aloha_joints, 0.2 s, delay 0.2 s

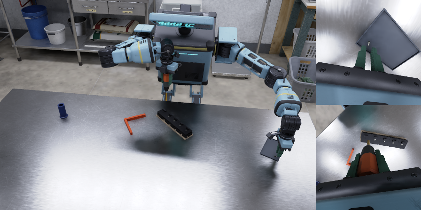R joints 127 27 -76 128 106 -99 -56, 333 -73 252, 0 1 -100, 36 93 1, 33. L joints 102 55 -82 55 86 -80 92, 574 539 30, -1 0 -100, -100 -4 1, 13. Torso joints 382. Base. Camera 1673 74 1133, -78 -11 -61, -14 99 0
[1.782, 0.968, -1.436, 0.968, 1.499, -1.397, 1.610, 0.12, 2.209, 0.465, -1.323, 2.235, 1.856, -1.728, -0.969, 0.30, 0.382, 0.000, 0.000, 0.000]

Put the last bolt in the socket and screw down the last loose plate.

[1.778, 0.967, -1.436, 0.971, 1.497, -1.391, 1.604, 0.12, 2.210, 0.464, -1.321, 2.234, 1.858, -1.729, -0.969, 0.00, 0.382, 0.000, 0.000, 0.000]
